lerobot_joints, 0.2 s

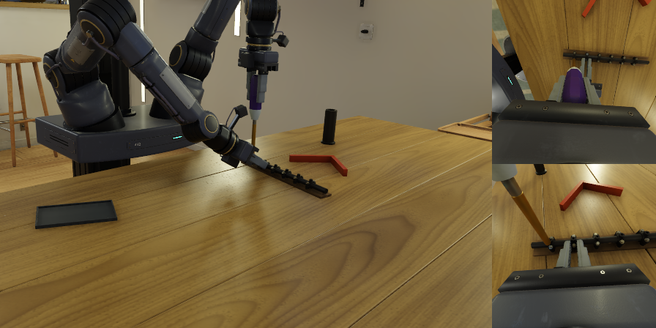R joints 3 64 19 102 79 20 25, 472 107 23, 14 84 -53, 99 -16 0, 11. L joints -9 24 14 101 -26 66 -64, 431 120 193, -1 0 -100, 99 -16 -1, 31. Torso joints 454. Base. Camera 1265 -798 397, -65 70 -30, 72 69 5
{"right_j1.pos": 3.3, "right_j2.pos": 63.9, "right_j3.pos": 19.2, "right_j4.pos": 101.7, "right_j5.pos": 79.1, "right_j6.pos": 19.7, "right_j7.pos": 24.7, "right_grip.pos": 10, "left_j1.pos": -9.5, "left_j2.pos": 24.2, "left_j3.pos": 13.8, "left_j4.pos": 100.6, "left_j5.pos": -26.4, "left_j6.pos": 66.3, "left_j7.pos": -64.0, "left_grip.pos": 29, "t1.pos": 454.2, "forward.pos": 0.0, "left.pos": 0.0, "turn_left.pos": 0.0}

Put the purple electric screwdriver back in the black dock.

{"right_j1.pos": 3.3, "right_j2.pos": 63.8, "right_j3.pos": 19.4, "right_j4.pos": 101.9, "right_j5.pos": 79.6, "right_j6.pos": 19.1, "right_j7.pos": 24.3, "right_grip.pos": 24, "left_j1.pos": -9.4, "left_j2.pos": 23.9, "left_j3.pos": 13.9, "left_j4.pos": 100.5, "left_j5.pos": -26.2, "left_j6.pos": 66.4, "left_j7.pos": -64.3, "left_grip.pos": 0, "t1.pos": 454.4, "forward.pos": 0.1, "left.pos": 0.0, "turn_left.pos": 0.0}
